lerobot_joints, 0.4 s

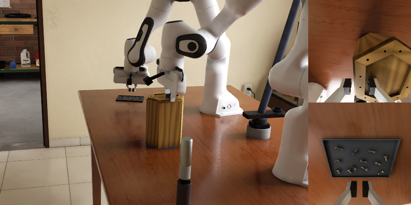R joints -28 21 -8 141 10 18 64, 430 -653 50, 0 0 -100, 95 -32 0, 10. L joints -31 -4 72 140 5 41 43, 425 50 210, 1 0 -100, 11 -99 0, 30. Camera 859 1435 626, -25 -92 -29, -97 25 3
{"right_j1.pos": -28.3, "right_j2.pos": 21.4, "right_j3.pos": -8.2, "right_j4.pos": 141.3, "right_j5.pos": 9.6, "right_j6.pos": 18.0, "right_j7.pos": 63.7, "right_grip.pos": 12, "left_j1.pos": -31.3, "left_j2.pos": -4.5, "left_j3.pos": 72.0, "left_j4.pos": 140.3, "left_j5.pos": 5.4, "left_j6.pos": 40.8, "left_j7.pos": 42.5, "left_grip.pos": 37}

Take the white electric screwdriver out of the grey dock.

{"right_j1.pos": -28.3, "right_j2.pos": 21.4, "right_j3.pos": -8.2, "right_j4.pos": 141.3, "right_j5.pos": 9.6, "right_j6.pos": 18.0, "right_j7.pos": 63.7, "right_grip.pos": 12, "left_j1.pos": -30.2, "left_j2.pos": -6.3, "left_j3.pos": 70.9, "left_j4.pos": 140.0, "left_j5.pos": 7.7, "left_j6.pos": 41.9, "left_j7.pos": 41.0, "left_grip.pos": 70}
